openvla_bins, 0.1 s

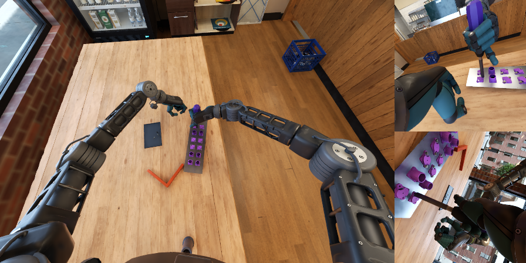R -37 -106 678, -66 -49 57, -70 67 -25, 0, tips 66 95 79, 21 30 72, 5 27 64, -12 29 63. L -103 -95 759, 11 61 78, -91 38 -18, 3, tips 18 -34 107, 18 -60 108, 6 -43 74, -10 -40 66. Base. Head 7 66. Camera 711, 0 -41 -91

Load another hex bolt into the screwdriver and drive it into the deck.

128 127 128 128 128 128 0 128 128 128 128 128 128 128 128 128 128 128 128 128 128 128 128 128 128 6 128 128 128 128 128 128 128 128 128 128 128 128 128 128 128 128 128
